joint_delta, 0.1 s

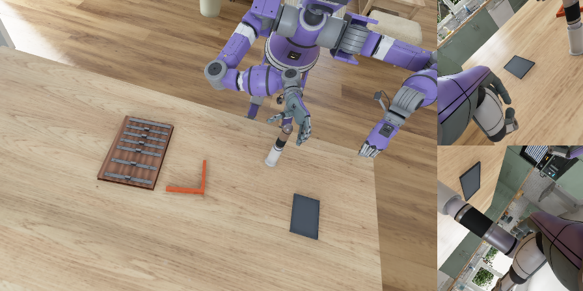R joints 92 23 -67 122 -14 -79 -23, 599 -8 220, 90 -42 -5, 42 91 -4, 96, tips 15 -12 123, 21 106 124, 4 106 125, -12 107 122. L joints 147 77 -108 115 83 -56 21, 522 290 144, 0 0 -100, -94 34 0, 1, tips 17 -35 106, 19 -59 108, 6 -44 74, -10 -40 66. Torso joints 297. Base. Camera 1228 -155 902, -59 -5 -81, -26 96 13

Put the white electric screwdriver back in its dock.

R545482537505562468463499t500500501i500500500m500500500r500500500 L500500500500500500500499t500500500i500501500m500500500r500500500
